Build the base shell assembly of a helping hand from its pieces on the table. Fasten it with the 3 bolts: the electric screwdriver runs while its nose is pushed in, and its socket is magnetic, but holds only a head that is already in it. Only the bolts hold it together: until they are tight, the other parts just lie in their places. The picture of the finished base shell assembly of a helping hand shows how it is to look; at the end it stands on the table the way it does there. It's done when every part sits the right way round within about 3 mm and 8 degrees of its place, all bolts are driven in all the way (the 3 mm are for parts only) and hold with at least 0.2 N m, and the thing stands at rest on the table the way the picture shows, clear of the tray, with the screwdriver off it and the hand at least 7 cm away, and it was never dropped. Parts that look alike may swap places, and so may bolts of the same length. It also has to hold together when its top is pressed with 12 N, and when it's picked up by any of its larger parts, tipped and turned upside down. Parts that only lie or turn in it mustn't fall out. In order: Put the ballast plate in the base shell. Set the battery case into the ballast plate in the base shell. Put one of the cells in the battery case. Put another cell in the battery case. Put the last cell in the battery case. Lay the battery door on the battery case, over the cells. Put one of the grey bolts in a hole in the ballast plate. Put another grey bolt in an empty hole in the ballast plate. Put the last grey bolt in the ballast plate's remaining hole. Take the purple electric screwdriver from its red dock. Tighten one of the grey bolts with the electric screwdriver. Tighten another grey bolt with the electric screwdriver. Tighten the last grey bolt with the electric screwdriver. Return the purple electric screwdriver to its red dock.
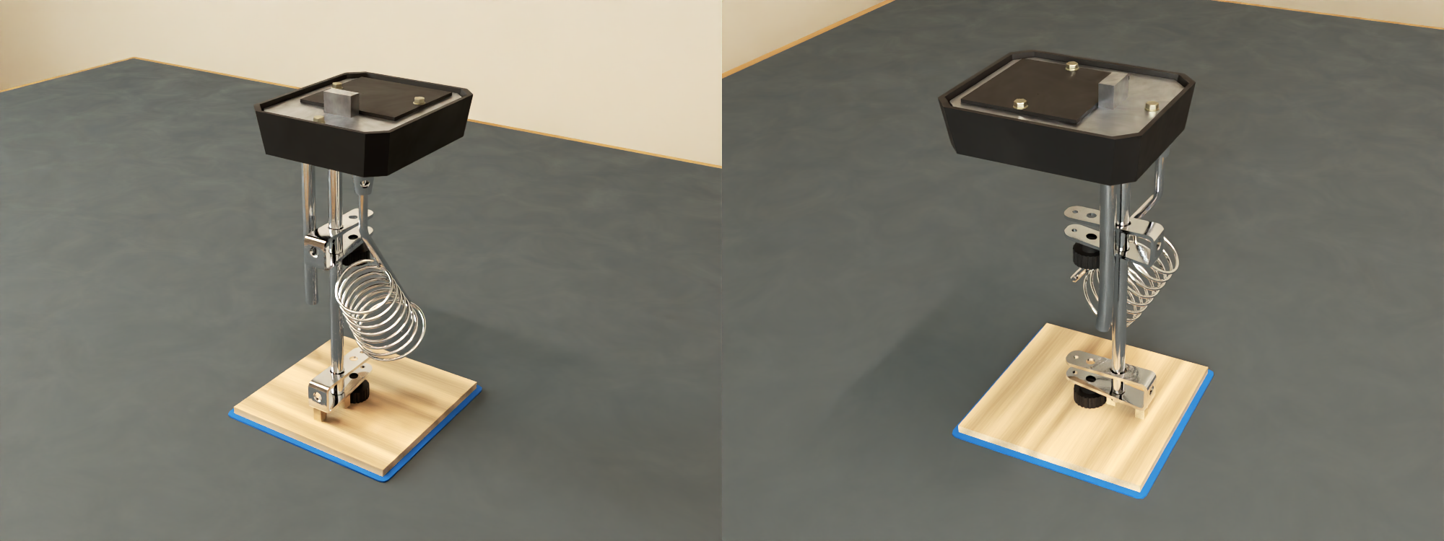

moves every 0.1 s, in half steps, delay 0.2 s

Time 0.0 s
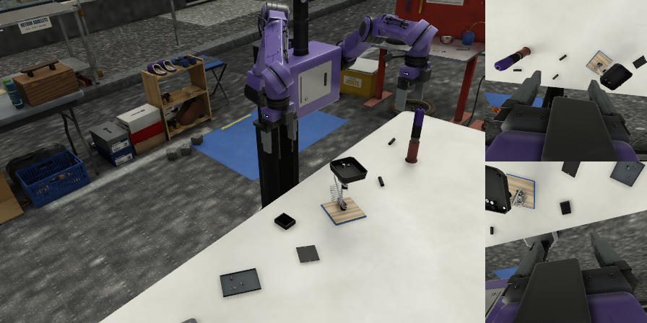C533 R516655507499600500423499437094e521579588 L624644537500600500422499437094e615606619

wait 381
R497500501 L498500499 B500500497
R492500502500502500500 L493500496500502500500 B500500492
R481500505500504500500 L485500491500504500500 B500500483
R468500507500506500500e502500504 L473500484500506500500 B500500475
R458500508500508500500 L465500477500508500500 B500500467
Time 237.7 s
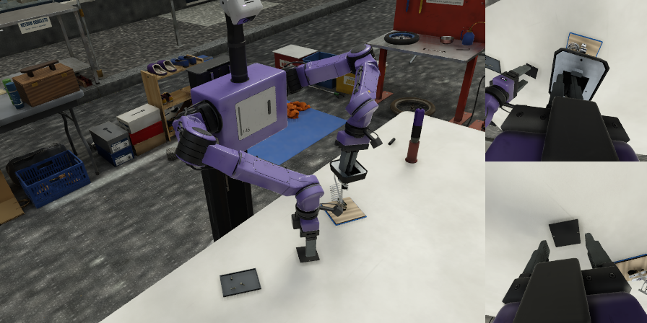C533 R531724465501600501491499600072e458630471 L568685510481598495593520532013e599625594

L501500498
hold
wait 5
L501500498500500500515
L501500498500500500504
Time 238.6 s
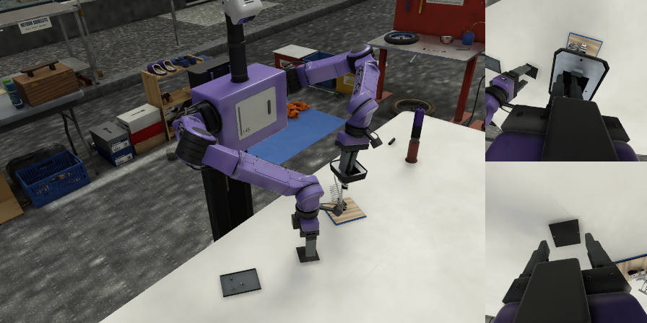C533 R531724465501600501491499600072e458630471 L568685510481598495593520532013e599625594

L501502498
hold
hold
hold
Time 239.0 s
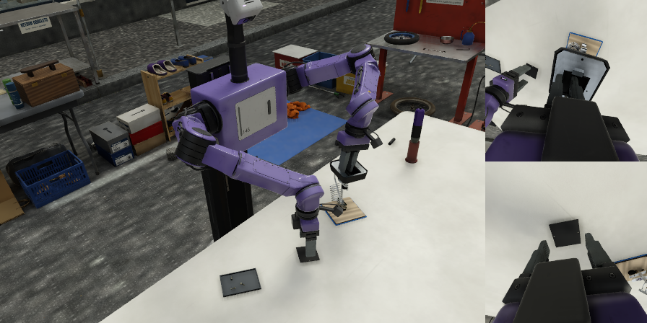C533 R531725465501600502491499600072e458630471 L568685510481598495593520532017e599625594

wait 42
L500500500
L500484500
L502464501
L506436509
L510418524501502498505
L523426555505506496500
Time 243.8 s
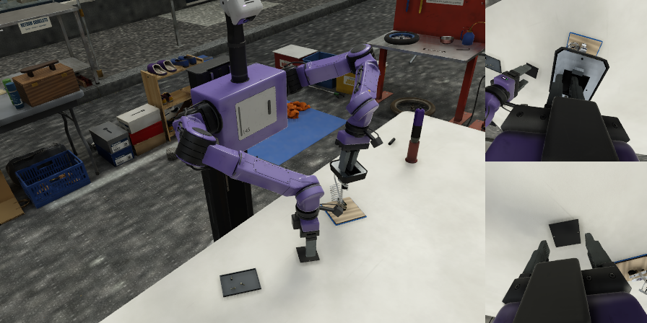C533 R531725465500600502491498600072e458630471 L569684510481598495593520532017e599624594

L537450588508508496504
L549486616511510495500e528498594
L556516630512512493506
L560536635512514493500
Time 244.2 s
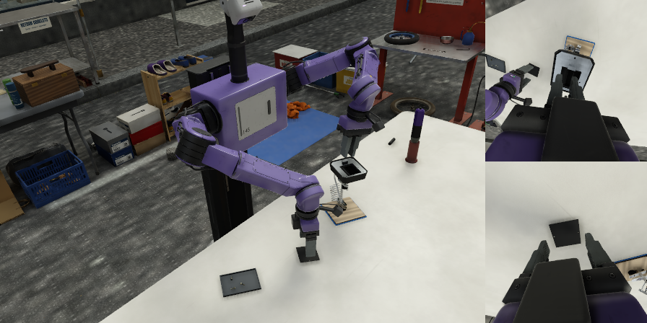C533 R531725465501600502491498600072e458630471 L571673516482598496594518530017e599619600

L561546634513514492500
L561546631514516493500
L559546630516516491504
L559548630517516492500e506546601
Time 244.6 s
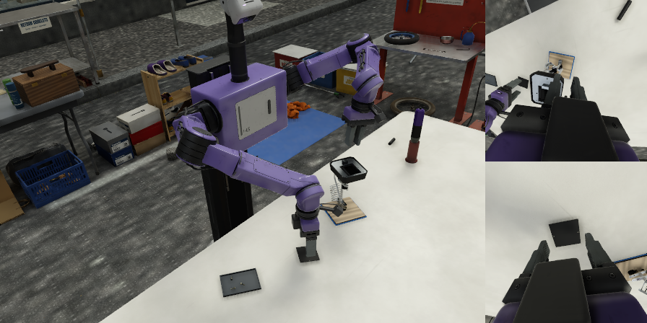C533 R532725465501600502491498600072e458629471 L580676535486599502596514525023e603621617

L558556631517516492500
L556566630517516492500
L554576626514516493500
L549592613514514493500
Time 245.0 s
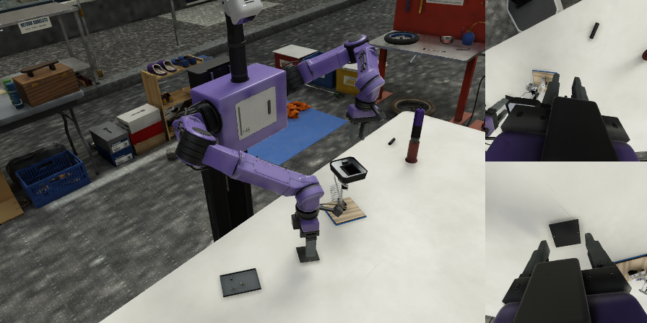C533 R531725465501600502491498600072e458630471 L589683555490599510598508518027e605627633

L540608597513514495500
L530616574513512495500
L519618550512510496500
L510608528509508497500
